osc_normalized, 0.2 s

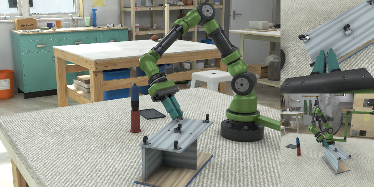R 344 43 151, -16 63 -76, 97 24 -1, 12. Camera 1087 1149 540, -46 -85 -23, -88 48 -2

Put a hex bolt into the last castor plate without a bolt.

[0.007, -0.005, -0.012, 0.390, 0.092, -0.006, 0.74]
